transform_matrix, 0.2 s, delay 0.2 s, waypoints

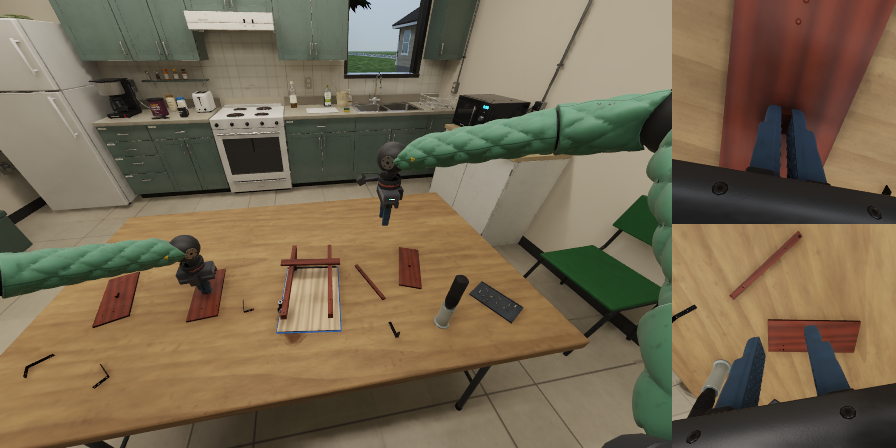R 760 -276 1042, 0 -1 -100, 99 -13 0, 35. L 770 371 781, 0 0 -100, 8 -100 0, 7. Base. Camera 151 -13 1496, 79 -13 -60, -16 -99 0
right matrix: 0.129 0.992 -0.002 0.760 0.992 -0.129 -0.009 -0.276 -0.009 -0.001 -1.000 1.042; gripper: 0.035
left matrix: 0.997 0.082 0.000 0.770 0.082 -0.997 -0.005 0.371 0.000 0.005 -1.000 0.781; gripper: 0.007
base: 0.000 0.000 0.000

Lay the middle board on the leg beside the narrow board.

right matrix: 0.123 0.992 -0.001 0.760 0.992 -0.123 -0.002 -0.276 -0.002 0.000 -1.000 1.042
left matrix: 0.997 0.076 -0.008 0.769 0.076 -0.997 -0.004 0.371 -0.008 0.004 -1.000 0.795; gripper: 0.000
